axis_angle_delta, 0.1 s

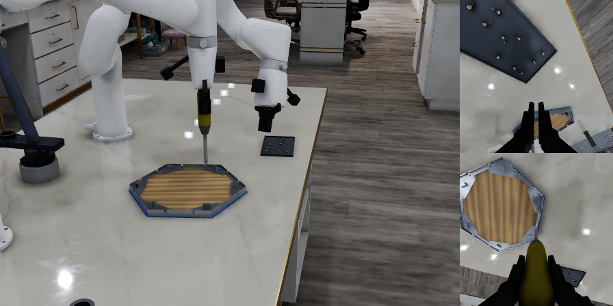R 436 123 197, 0 0 -100, -34 94 0, 34. L 575 264 99, -7 -39 -92, 72 -66 23, 6. Camera 814 -1153 620, -22 89 -39, 97 23 -2

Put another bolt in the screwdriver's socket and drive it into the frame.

right position: 0.0 0.0 0.1; gripper: 0.0
left position: 2.2 0.1 -0.5; rotation: 0.32 0.36 0.88 19.8; gripper: 0.8
